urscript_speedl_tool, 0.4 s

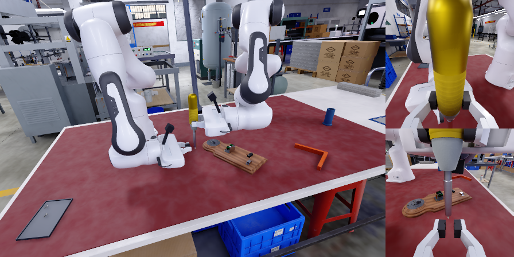R -44 405 660, 96 5 27, 27 0 -96, 12. L -10 299 672, -100 -1 -2, -2 0 100, 33. Camera 519, -2 44 90, 100 6 0

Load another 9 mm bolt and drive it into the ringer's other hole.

speedl(in_tool([0.082, -0.059, 0.146, -0.01, -0.40, 0.01]), a=5) # right
rq_move(221) # right
speedl(in_tool([-0.047, 0.127, -0.179, 0.00, 0.00, 0.00]), a=5) # left
rq_move(255) # left
